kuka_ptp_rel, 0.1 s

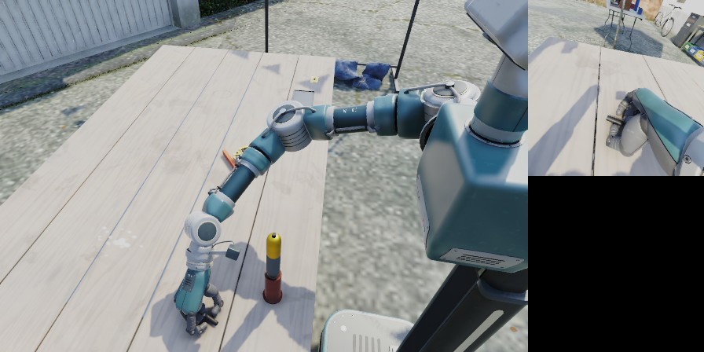R joints 72 11 -104 68 116 -37 -23, 498 166 758, -34 13 -93, 37 93 0, 10, tips 18 29 106, 18 65 108, 7 43 74, -10 40 66, -21 39 60. Torso joints 670. Base. Camera 304 472 1538, 15 -71 -69, -98 -20 -1

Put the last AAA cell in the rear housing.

GRIP(2.6)
